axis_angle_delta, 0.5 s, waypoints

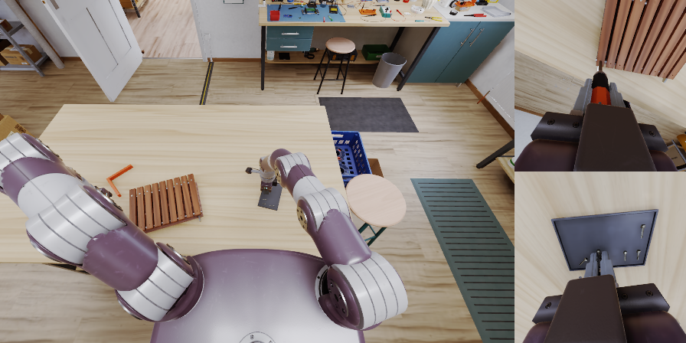R 524 -30 776, -1 0 -100, -99 13 1, 8. L 311 544 973, -1 -1 -100, 33 -94 0, 31. Base. Camera 13 3 1713, 55 1 -83, 2 -100 0

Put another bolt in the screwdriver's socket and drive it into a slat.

right position: 0.0 0.1 -0.1; rotation: 0.74 -0.67 0.04 0.1; gripper: 1.8
left position: 0.0 0.0 -0.1; rotation: -0.74 0.16 -0.65 0.1; gripper: 0.0
base: 0.0 -0.1 0.0
